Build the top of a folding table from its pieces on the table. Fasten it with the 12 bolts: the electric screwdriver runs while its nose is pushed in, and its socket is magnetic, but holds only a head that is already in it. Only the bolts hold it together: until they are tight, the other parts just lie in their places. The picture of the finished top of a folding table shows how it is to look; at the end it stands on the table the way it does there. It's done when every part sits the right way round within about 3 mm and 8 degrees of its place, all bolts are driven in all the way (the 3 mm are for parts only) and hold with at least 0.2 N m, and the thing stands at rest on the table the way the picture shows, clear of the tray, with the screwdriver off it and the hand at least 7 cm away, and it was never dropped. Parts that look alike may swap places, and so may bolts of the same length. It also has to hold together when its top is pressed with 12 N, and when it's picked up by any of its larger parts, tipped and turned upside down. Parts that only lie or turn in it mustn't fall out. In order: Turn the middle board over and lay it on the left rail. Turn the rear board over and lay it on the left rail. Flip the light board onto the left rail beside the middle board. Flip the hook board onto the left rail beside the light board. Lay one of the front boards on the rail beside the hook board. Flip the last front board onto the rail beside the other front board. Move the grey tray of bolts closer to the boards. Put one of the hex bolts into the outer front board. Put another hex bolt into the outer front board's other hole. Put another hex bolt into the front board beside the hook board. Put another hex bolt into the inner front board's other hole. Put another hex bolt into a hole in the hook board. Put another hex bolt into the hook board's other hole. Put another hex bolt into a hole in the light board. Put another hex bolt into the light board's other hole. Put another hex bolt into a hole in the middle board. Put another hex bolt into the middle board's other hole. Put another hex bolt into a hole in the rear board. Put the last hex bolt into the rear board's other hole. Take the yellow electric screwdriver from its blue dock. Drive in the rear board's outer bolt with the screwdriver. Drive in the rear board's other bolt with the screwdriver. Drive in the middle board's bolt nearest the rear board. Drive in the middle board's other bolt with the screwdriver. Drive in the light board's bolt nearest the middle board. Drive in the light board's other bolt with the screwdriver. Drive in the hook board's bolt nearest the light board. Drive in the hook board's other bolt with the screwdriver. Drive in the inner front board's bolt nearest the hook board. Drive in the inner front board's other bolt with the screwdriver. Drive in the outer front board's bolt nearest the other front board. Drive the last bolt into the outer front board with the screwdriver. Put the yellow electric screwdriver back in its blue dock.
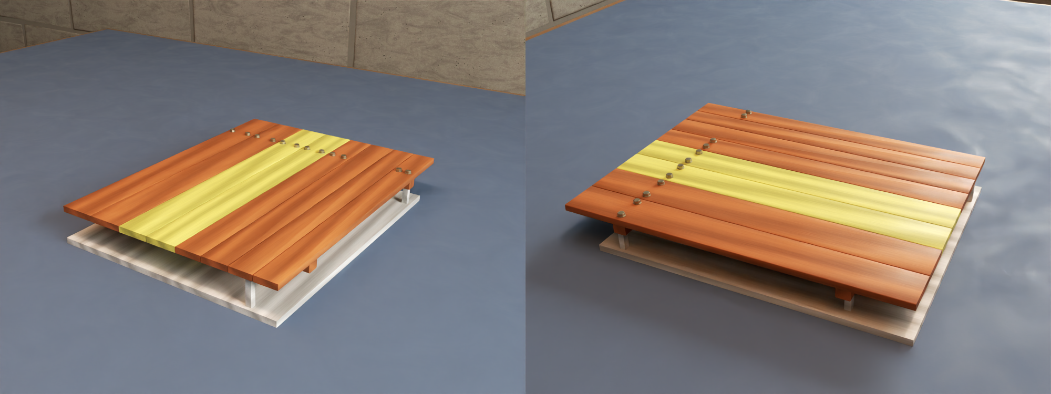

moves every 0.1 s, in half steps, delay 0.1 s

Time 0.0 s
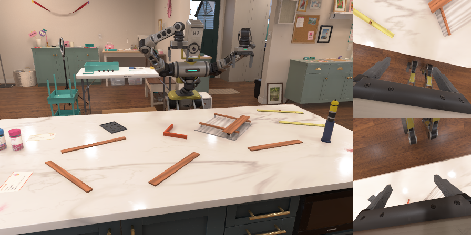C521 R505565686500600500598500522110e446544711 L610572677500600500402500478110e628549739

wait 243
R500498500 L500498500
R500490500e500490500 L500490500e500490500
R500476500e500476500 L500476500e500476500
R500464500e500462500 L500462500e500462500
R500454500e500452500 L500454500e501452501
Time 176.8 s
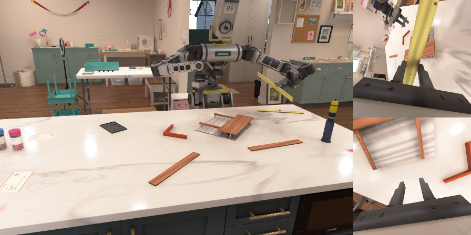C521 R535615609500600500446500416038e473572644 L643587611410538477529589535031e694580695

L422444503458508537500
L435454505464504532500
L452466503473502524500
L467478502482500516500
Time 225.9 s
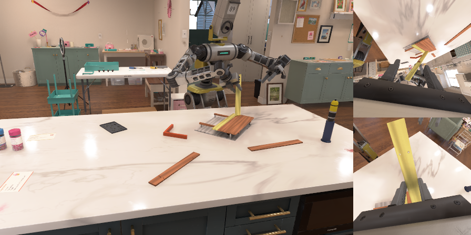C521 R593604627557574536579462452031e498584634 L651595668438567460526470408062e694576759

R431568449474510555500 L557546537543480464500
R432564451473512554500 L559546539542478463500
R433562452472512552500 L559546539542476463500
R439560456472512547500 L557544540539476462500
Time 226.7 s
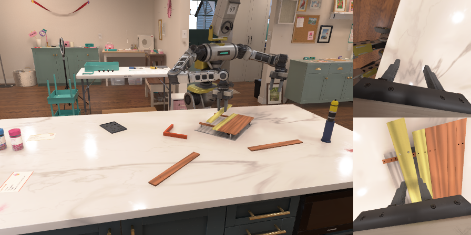C521 R570628610503600502584498446031e500580631 L674612683490599493549499413062e695570756

R497520497 L522512513511492485500
R500510500500500500500 L511506506505496493500
hold
hold
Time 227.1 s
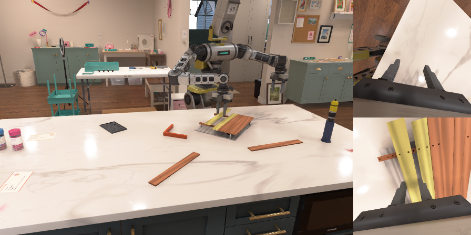C521 R569632609500600500584500445031e500582632 L679615685500600500554500416062e695570755

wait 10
R501500499
R504506499
R507514496
R509520495
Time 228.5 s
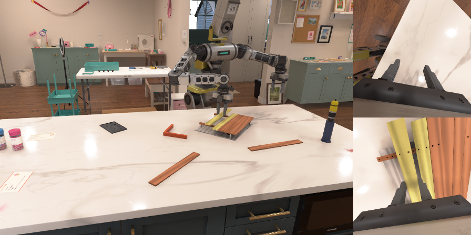C521 R569633609500600500584500445031e501582632 L679615685500600500554500416062e695570755

R510522496
R506518497
R503510497
R503504497
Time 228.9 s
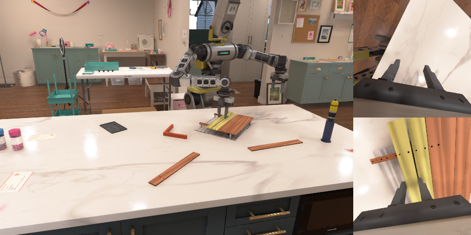C521 R571637608500600500584500445031e503584632 L679615685500600500554500416062e695570755

R506502497
hold
R501500499
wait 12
R500500500500500500515
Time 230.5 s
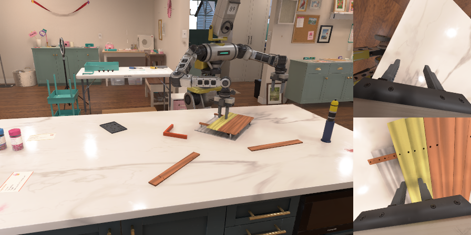C521 R572637608500600500584500445031e504584631 L679615685500600500554500416062e695570755

hold
hold
R500500500
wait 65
R500496500 L503500500500498497538
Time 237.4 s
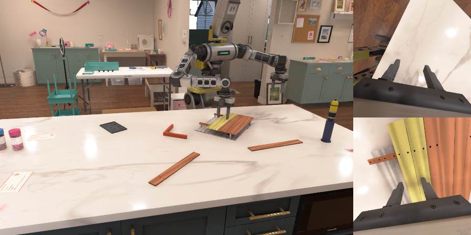C521 R572637608500600500584500445046e504584631 L679615685500600500554500416062e695570755

R500488500 L510498502502492496500
R499476499500502500500 L522494507500482494500
R496460498500504500500 L539490511499468490500
R490442498500512500500 L555486513498456486500
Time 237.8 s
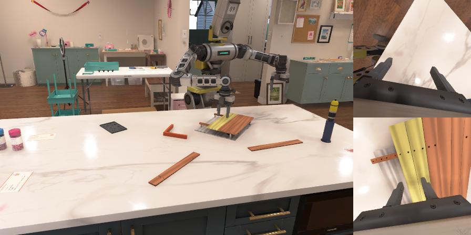C521 R571634608500600500583500444046e503583631 L682614686503600500562498422100e696570755

R480430496500522500500 L564484518498448483500
R468422494500534500500 L570482521497442481500
R458416492500546500500 L573480521494442478500
R452416492501554501500e467454500 L574480520491442478500
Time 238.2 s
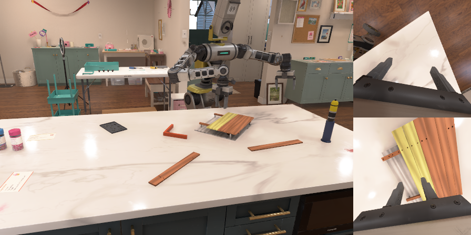C521 R566618607501600500570499429046e500578630 L696610690516599501587487452100e696567759

R452416492501556501500e465442499 L574482520488442478500
R455418495500554500500e467442502 L574482520487442477500
R459428494500548500500e470450505 L573478521486444478500
R466444493501538501500 L570476521483444478500
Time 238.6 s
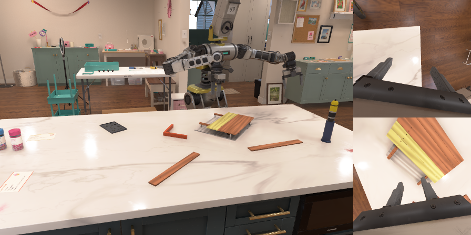C521 R556600605501600500536500407046e492567631 L712606694531595503595469495100e696565763

R478462493501524501500 L571478519480444478500
R489480497500514500500 L571480519480446478500
R496492498 L571480519477448478500
L571480519476448476500
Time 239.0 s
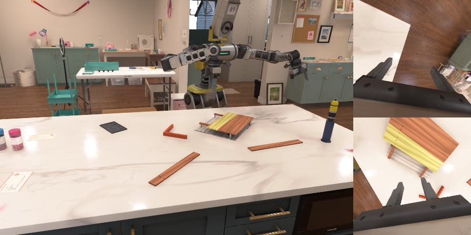C521 R552593604500600500520500402046e490562631 L728601698544590505582457538100e696564766

L571480519473448476500
L570480521470450476500e499490511
L570480521470452476500
L570480521467452476500
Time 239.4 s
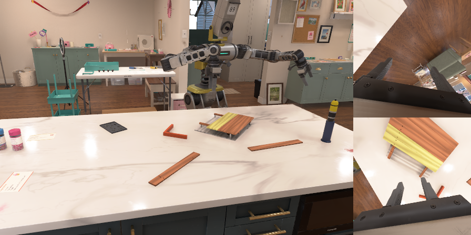C521 R552593604500600500521500402046e489562631 L743597703557582507553457574100e696563768

L571480519465454475500
L571478519463456474500
L570476518462456475500
L566480516463460477500
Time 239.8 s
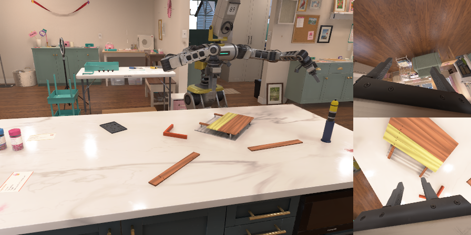C521 R552593604500600500521500402046e489562631 L759592707569572508517474595100e695563769

L559484515467466478500
L546486512474474483500
L529490509481484488500
L517494507488492492500
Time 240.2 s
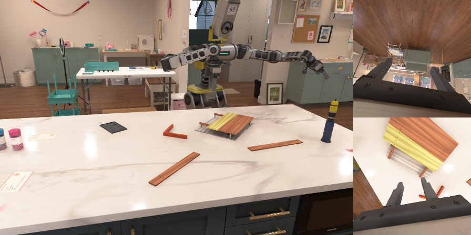C521 R552593604500600500521500402046e490562631 L771589710576564509490498600100e695564768

hold
hold
hold
hold
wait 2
